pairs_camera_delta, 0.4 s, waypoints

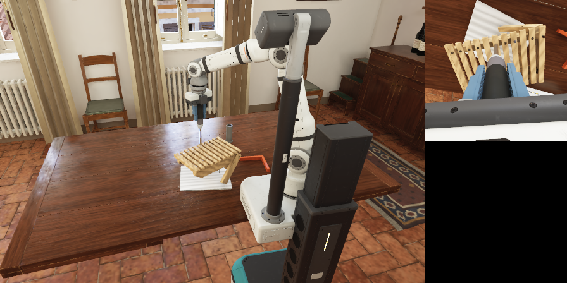R -59 -113 1285, 1 86 50, 83 -28 47, 31. Base. Camera 874, 0 -86 -50

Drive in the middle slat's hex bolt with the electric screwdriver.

position x=+0 y=-2 z=-2 rotation rx=+0.1 ry=+0.0 rz=+0.0 grip=-30 | base forward=+0 left=+0 turn_left=+0.0
